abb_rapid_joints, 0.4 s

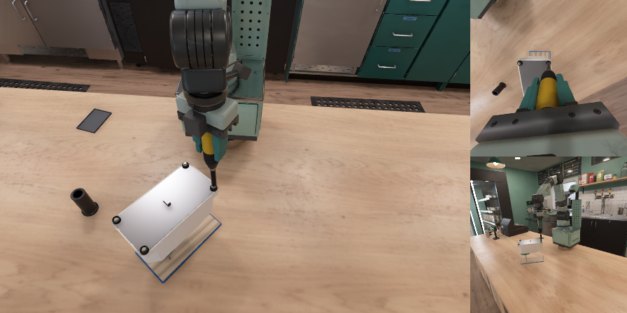R joints -9 10 -1 118 0 51 34, 377 23 339, 0 0 -100, 44 90 0, 32. Camera 726 97 756, -62 -5 -78, -8 100 1
MoveAbsJ [-8.8,10.3,-0.9,118.1,0.1,51.4,33.8], vmax, fine, tool0;
g_MoveTo 32.0;

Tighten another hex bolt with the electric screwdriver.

MoveAbsJ [-8.6,10.4,-1.0,117.9,0.2,51.3,33.5], vmax, fine, tool0;
g_MoveTo 0.0;
